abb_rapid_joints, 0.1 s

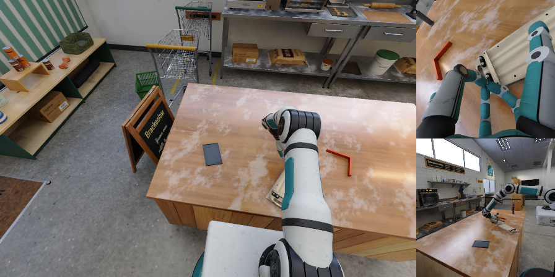R joints 2 71 67 -46 76 -37, 611 -193 63, -37 -68 -63, 31 55 -77, 5, tips 0 -9 132, 103 -33 137, 7 8 132, -7 9 132, -103 -33 137. Torso joints 720. Base. Camera 19 198 900, 61 9 -78, 15 -99 0
MoveAbsJ [2.0,71.4,67.5,-45.6,75.5,-37.2], vmax, fine, tool0;
g_MoveTo 4.9;
Set_thumb [0.0,-9.4,132.0];
Set_index [103.4,-33.4,136.7];
Set_middle [7.0,8.2,131.8];
Set_ring [-7.1,8.6,131.8];
Set_little [-103.0,-33.4,137.0];
Set_torso [720.0];
Set_base [0.0,0.0,0.0];

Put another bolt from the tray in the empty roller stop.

MoveAbsJ [2.0,72.0,68.9,-46.7,75.4,-35.7], vmax, fine, tool0;
g_MoveTo 3.0;
Set_thumb [0.0,-8.9,131.3];
Set_index [104.3,-34.1,136.1];
Set_middle [5.9,7.6,131.1];
Set_ring [-6.0,8.4,131.0];
Set_little [-103.7,-34.1,136.5];
Set_base [-0.1,-0.2,0.0];
